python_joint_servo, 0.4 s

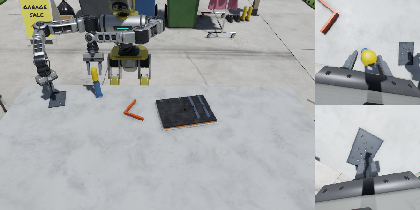R joints 98 73 -110 93 -88 78 -33, 426 -427 80, 0 0 -100, 79 -61 -1, 10. L joints 101 -14 -94 88 -100 88 -78, 372 -156 172, 37 -1 -93, -1 -100 0, 56. Torso joints 348. Base. Camera 1570 227 978, -75 0 -66, -1 100 0
right.servo_j([1.709, 1.273, -1.916, 1.620, -1.538, 1.354, -0.578])
right.gripper.move(0.010)
left.servo_j([1.764, -0.246, -1.647, 1.529, -1.754, 1.529, -1.364])
left.gripper.move(0.056)
torso.move(0.348)
base.move(0.000, 0.000, 0.000)

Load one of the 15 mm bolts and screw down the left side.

right.servo_j([1.696, 1.247, -1.923, 1.639, -1.544, 1.333, 0.073])
left.servo_j([1.718, -0.250, -1.702, 1.499, -1.796, 1.480, -1.376])
torso.move(0.351)
